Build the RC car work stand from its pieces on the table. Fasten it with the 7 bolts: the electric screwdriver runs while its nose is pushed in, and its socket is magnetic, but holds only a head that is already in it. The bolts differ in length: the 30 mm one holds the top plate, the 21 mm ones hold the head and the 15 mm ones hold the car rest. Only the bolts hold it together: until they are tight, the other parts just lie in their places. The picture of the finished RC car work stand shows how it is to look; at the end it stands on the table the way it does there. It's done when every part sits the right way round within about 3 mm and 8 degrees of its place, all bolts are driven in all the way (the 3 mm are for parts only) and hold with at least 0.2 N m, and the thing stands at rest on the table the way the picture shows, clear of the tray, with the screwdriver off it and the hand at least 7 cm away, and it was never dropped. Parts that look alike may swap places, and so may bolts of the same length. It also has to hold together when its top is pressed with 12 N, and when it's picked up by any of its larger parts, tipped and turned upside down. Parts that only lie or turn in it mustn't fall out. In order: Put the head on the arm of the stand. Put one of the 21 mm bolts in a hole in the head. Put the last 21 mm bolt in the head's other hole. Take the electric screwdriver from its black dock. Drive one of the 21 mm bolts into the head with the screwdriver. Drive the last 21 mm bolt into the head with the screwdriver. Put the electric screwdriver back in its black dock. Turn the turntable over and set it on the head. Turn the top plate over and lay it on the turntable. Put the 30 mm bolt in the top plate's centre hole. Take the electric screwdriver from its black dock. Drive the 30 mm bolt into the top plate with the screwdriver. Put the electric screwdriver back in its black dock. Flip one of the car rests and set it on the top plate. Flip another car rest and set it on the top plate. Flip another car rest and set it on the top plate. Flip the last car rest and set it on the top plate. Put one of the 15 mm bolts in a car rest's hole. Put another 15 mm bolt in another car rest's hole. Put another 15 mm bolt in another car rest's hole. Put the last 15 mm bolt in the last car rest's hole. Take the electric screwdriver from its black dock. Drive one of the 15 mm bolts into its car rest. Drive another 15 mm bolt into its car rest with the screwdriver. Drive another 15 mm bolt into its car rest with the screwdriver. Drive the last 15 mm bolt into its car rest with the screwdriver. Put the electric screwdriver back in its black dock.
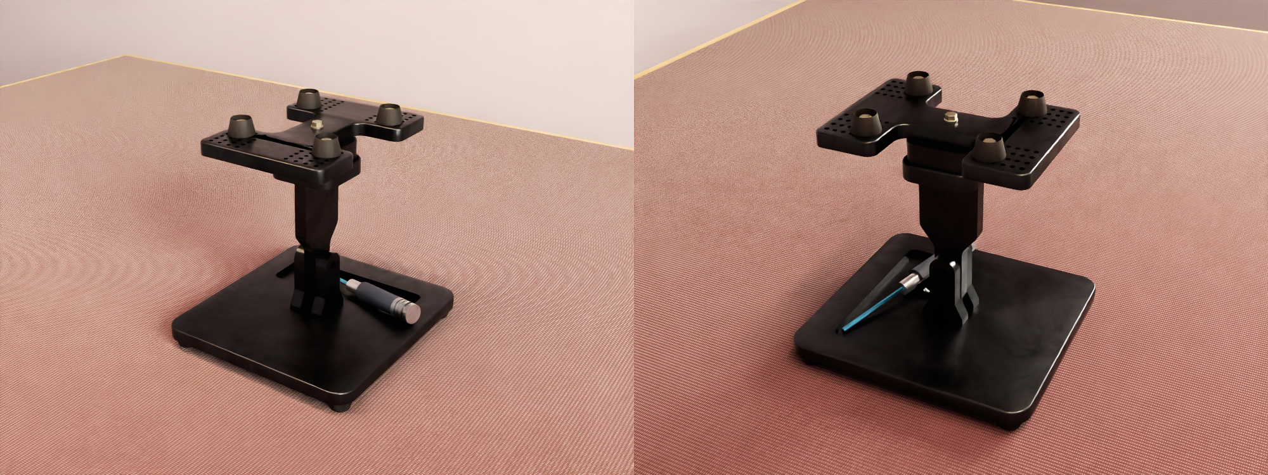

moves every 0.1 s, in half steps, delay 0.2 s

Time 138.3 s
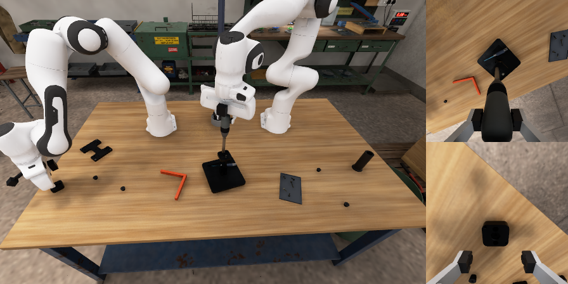C544 R327681373499600500434499575065e384552439 L517613395500600501589500454036e595530480

hold
L500510500
hold
hold
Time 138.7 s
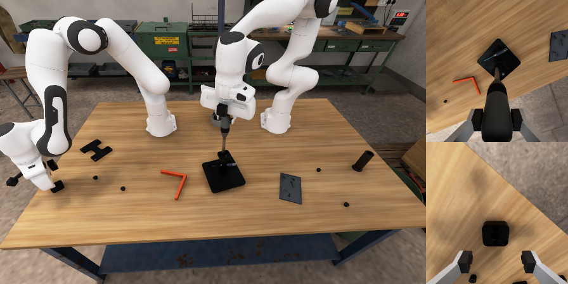C544 R327681373499600500434500575065e384552439 L517613395500600500589500454036e595530480

hold
hold
L501508502
L501510502
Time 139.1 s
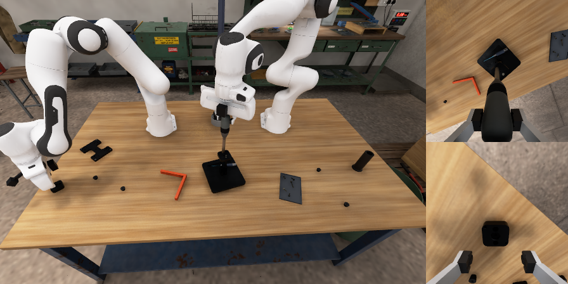C544 R327681373499600500434499575065e384552439 L517614395500600501589500454036e595530480

hold
L500508500
L500508500
hold
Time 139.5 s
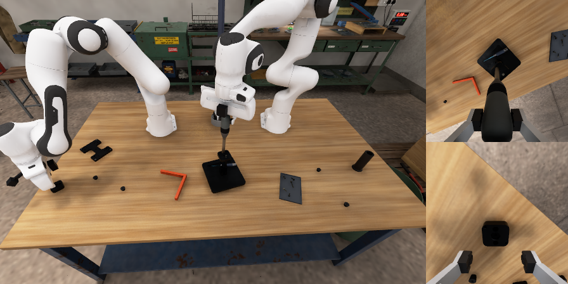C544 R327681373499600500434499575065e384552439 L517614395500600500589500454036e595530480

L500510500
hold
L500510500
hold
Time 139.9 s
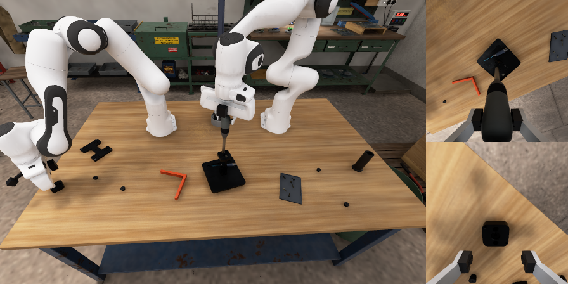C544 R327681373499600500434499575065e384552439 L517614395501600500589500455036e595530480

hold
hold
hold
hold
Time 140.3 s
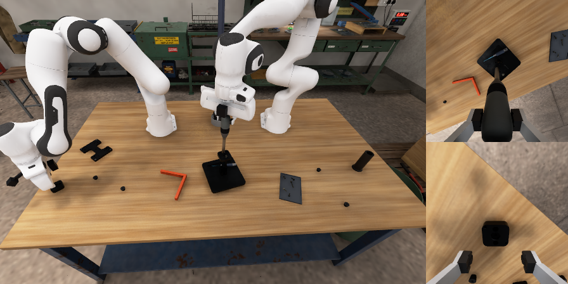C544 R327681373499600500434499575065e384552439 L517614395501600501589500454036e595530480

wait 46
L500506500
L501500502
L501490502
L501482502
L499472498
L500458494
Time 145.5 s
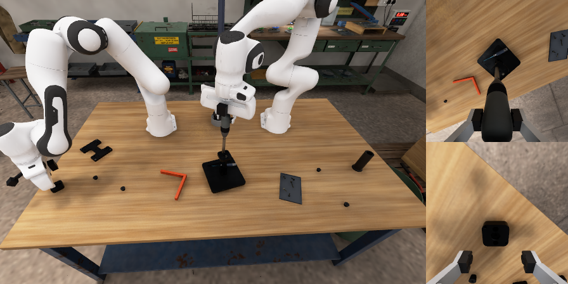C544 R327681373499600500434499575065e384552439 L517613395500600500589500454036e595530480

L503462484
L504470475
L506482466
L505492465
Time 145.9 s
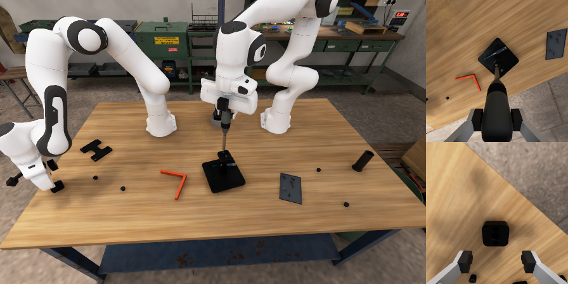C544 R327681373499600500434499575065e384552439 L517607394500600500589500454036e596530481

L505502471502500499500
L502506482
L501506491
hold
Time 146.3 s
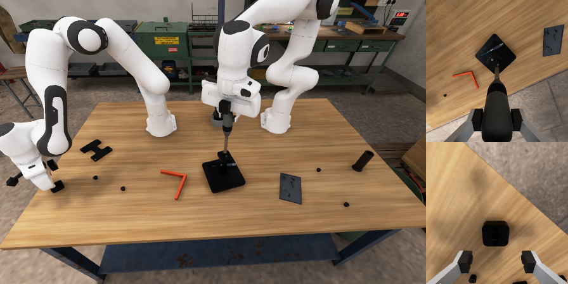C544 R327681373499600500434499575065e384552439 L518605387500600501589500454036e595530476

hold
L500498500
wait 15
L501502502
L504506505
L504512507
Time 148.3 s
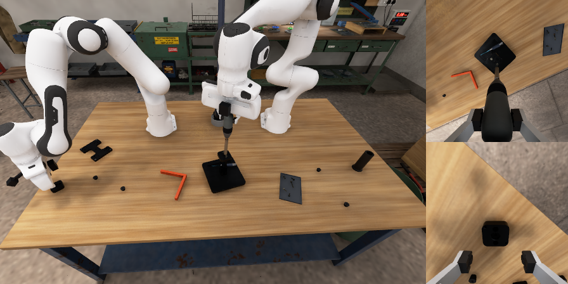C544 R327681373499600500434499575065e384552439 L518606386500600501589500454036e594530475

L507516508
L504514507
L504508505
hold
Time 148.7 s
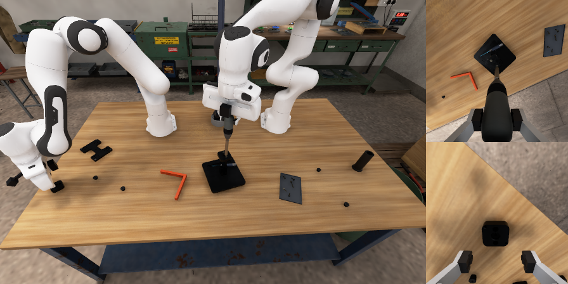C544 R327681373499600500434499575065e384552439 L519609387500600501589500454036e595530476

L500500500
hold
hold
hold
hold
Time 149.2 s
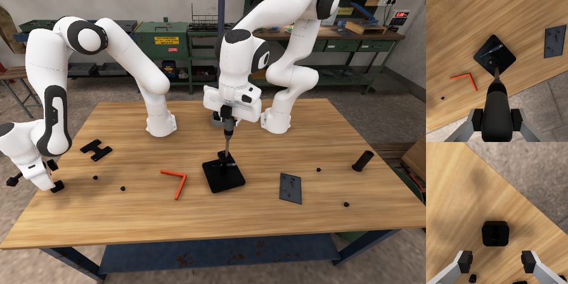C544 R327681373499600500434499575065e384552439 L520610388500600501589500454036e595530477

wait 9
L500500500
hold
L500502500
hold
hold
L500500500
L500502500
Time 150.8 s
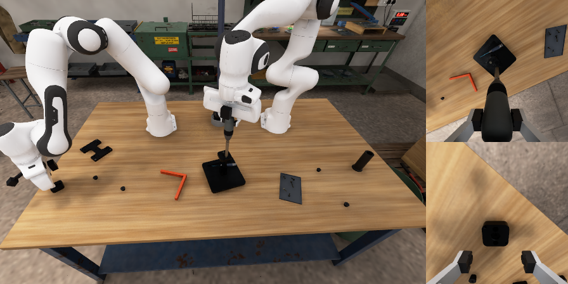C544 R327681373499600500434499575065e384552439 L520611388500600501589500454036e595530476

L500502500
L500502500
hold
L500500500
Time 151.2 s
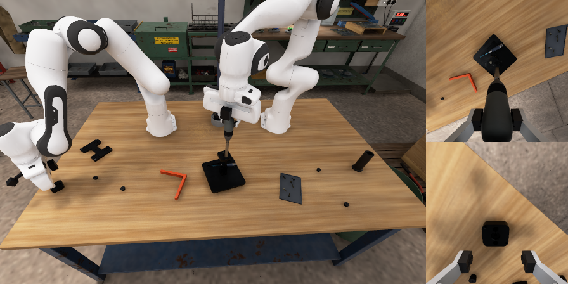C544 R327681373499600500434499575065e384552439 L520611388500600501589500454036e595530476

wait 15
L498500501
hold
hold
hold
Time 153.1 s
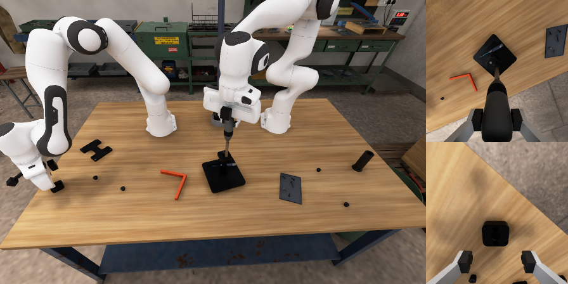C544 R327681373499600500434499575065e384552439 L519611388500600501589500454036e595530476

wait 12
L500504500
L500506500
L500510500
hold
L501510502
hold
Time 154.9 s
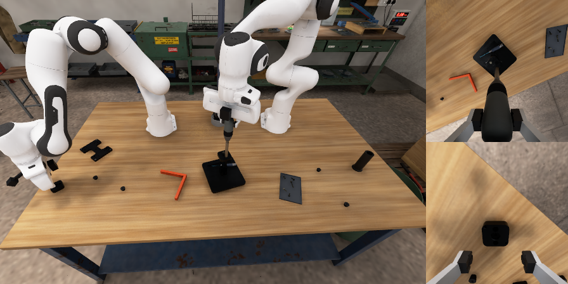C544 R327681373499600500434499575065e384552439 L519612388501600501589500454036e595530476

L500510500
hold
hold
L501510502
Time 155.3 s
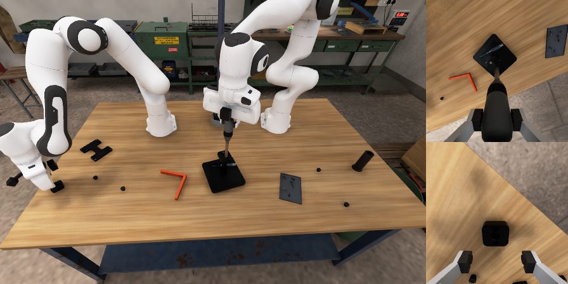C544 R327681373499600500434500575065e384552439 L519612388500600501589500454036e595530476

hold
hold
hold
hold
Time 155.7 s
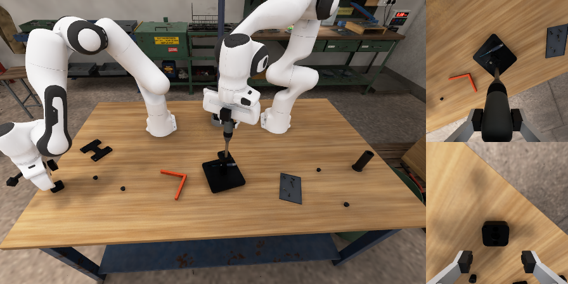C544 R327681373499600500434500575065e384552439 L519613388500600501589500454036e595530476

L500510500
hold
L503510501
hold
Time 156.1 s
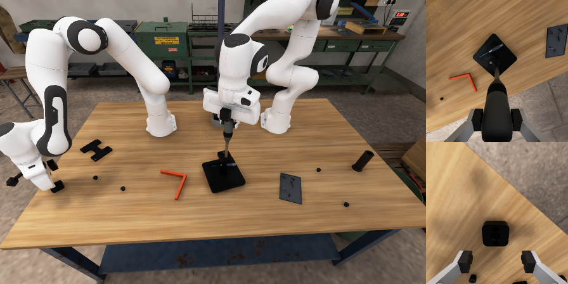C544 R327681373499600500434499575065e384552439 L519613388500600501589500454036e594530476

hold
hold
hold
hold
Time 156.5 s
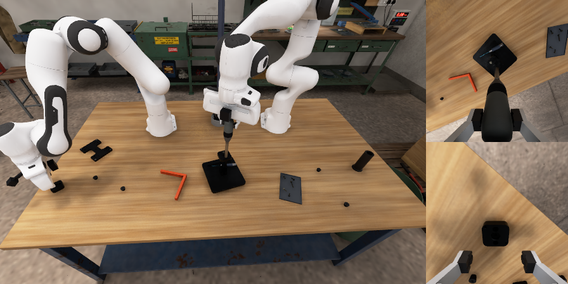C544 R327681373499600500434499575065e384552439 L519613388500600501589500454036e595530476

L500508500
L500510500
hold
hold
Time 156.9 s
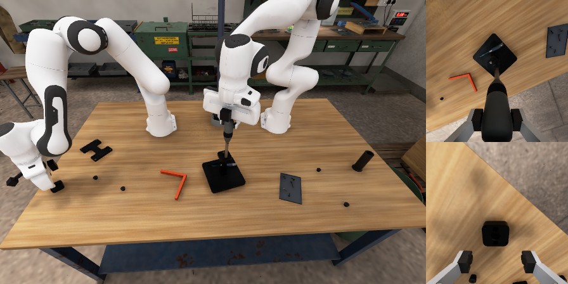C544 R327681373499600500434499575065e384552439 L519613388500600501589500454036e595530476

L501510502
hold
L501510502
hold
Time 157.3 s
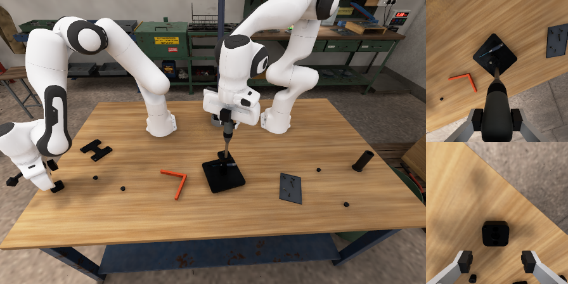C544 R327681373499600500434499575065e384552439 L519613388500600501589500454036e594530476

L503510501
L503510501
hold
hold
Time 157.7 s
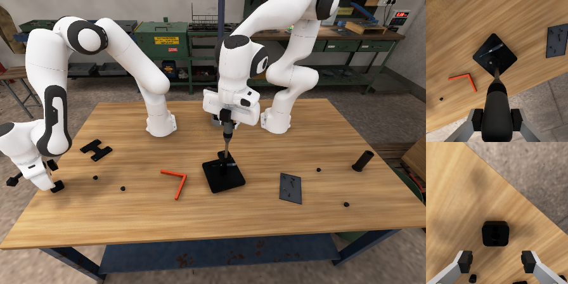C544 R327681373499600500434499575065e384552439 L519614388500600500589500454036e594530476

L501512502
hold
hold
hold
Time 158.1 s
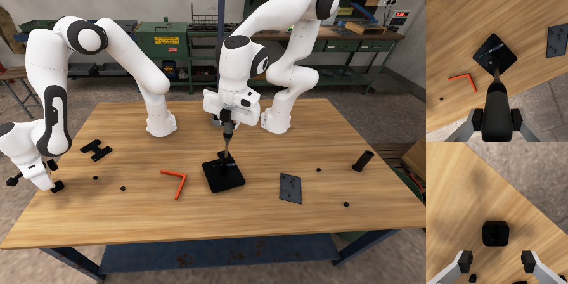C544 R327681373499600500434499575065e384552439 L519614388500600501589500454036e594530476

hold
hold
hold
hold
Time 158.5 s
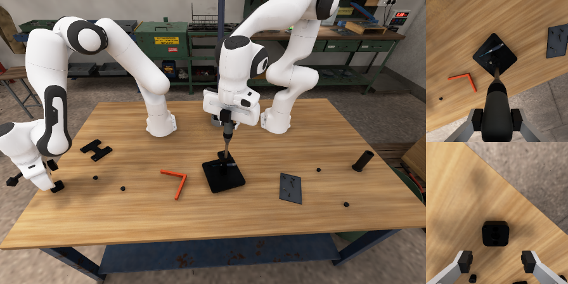C544 R327681373499600500434499575065e384552439 L519614388500600500589500455036e594530476

hold
L503510501
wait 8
L501512502
hold
hold
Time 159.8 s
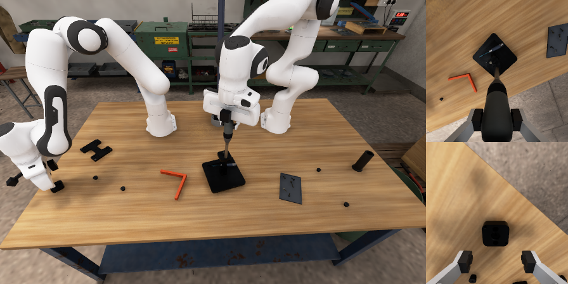C544 R327681373499600500434499575065e384552439 L519614388500600500589500454036e594530476

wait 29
L503510501
L503504501
L503496501
L501486502
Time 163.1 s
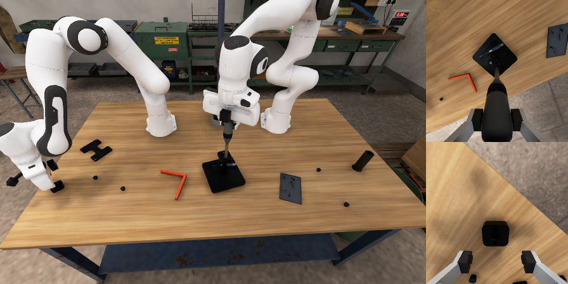C544 R327681373499600500434500575065e384552439 L519614388500600500589500454036e594530476

L503476501
L511466503
L526462502
L549472502
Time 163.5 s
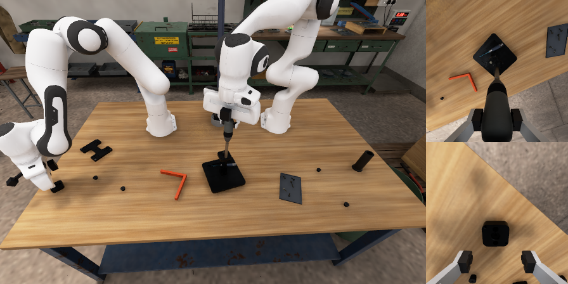C544 R327681373499600500434499575065e384552439 L519612388500600501589500454036e595530477

L570478506
L589488506
L597492507
L602496508
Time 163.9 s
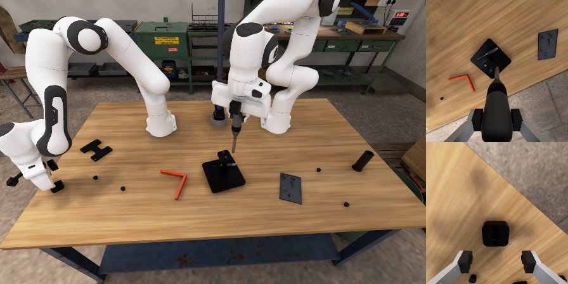C544 R327681373499600500434500575065e384552439 L529606389500600501589500454036e598529483

L602496510
L602498510e516506554
L602498510
L602498508
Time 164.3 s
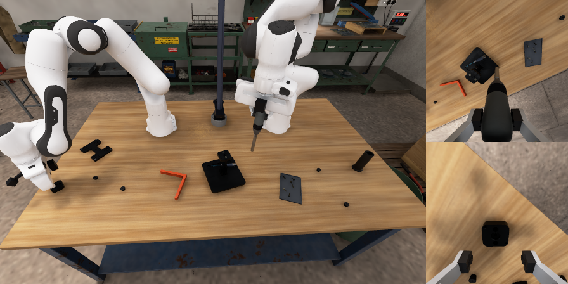C544 R327681373499600500434500575065e384552439 L550605391500600501589501454036e604529495

L602498508
L602498508
L601500510
L602502510
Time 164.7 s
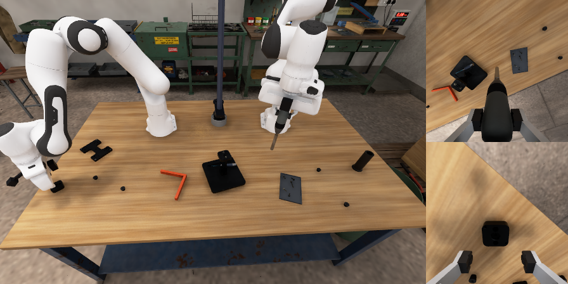C544 R327681373499600500434500575065e384552439 L571605392500600501589501454036e607531505

L602502510
L604500509
L604500509
L604502507
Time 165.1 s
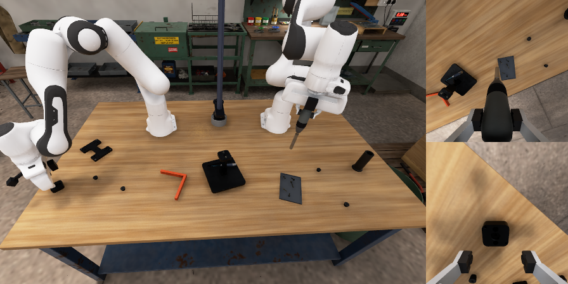C544 R327681373499600500434500575065e384552439 L593606395500600501589501454036e610532511

L602504508
L602504508
L602504510
L602504510
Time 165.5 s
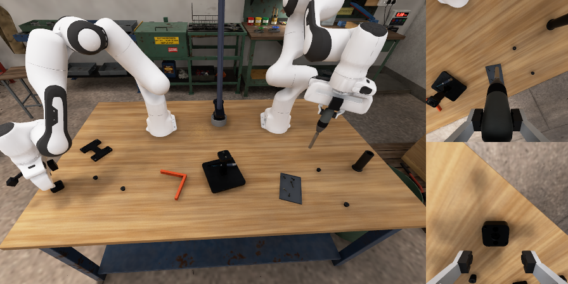C544 R327681373499600500434499575065e384552439 L615607397500600501589501454036e611534514

L602504508499498498500
L601504506
L601506506
L602506508
